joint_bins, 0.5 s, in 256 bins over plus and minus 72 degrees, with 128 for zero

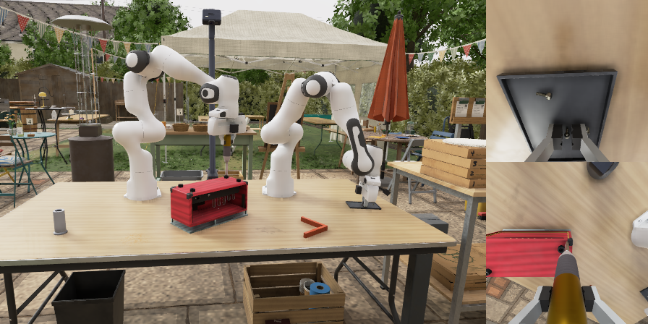R joints 26 -14 34 133 10 61 -162, 282 53 1079, -3 -2 -100, -59 81 0, 34. L joints -29 27 -23 142 38 20 -10, 290 733 777, -1 -7 -100, 97 -24 0, 10. Camera 1767 -81 1281, -97 14 -19, 13 99 2

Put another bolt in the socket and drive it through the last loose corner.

128 128 128 128 128 128 128 76 128 129 129 128 129 128 128 64
